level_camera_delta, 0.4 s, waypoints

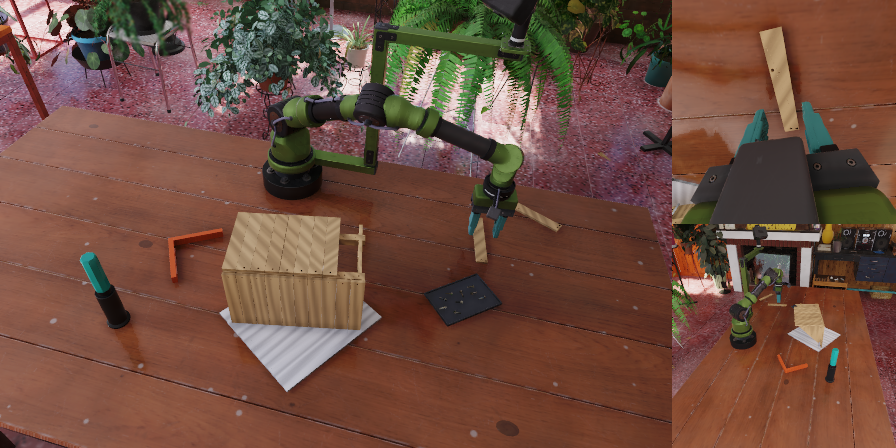R 385 832 846, 0 100 1, 99 1 -15, 48. Camera 887, 2 70 72, 100 -2 0

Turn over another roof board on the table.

R500501498500500500498
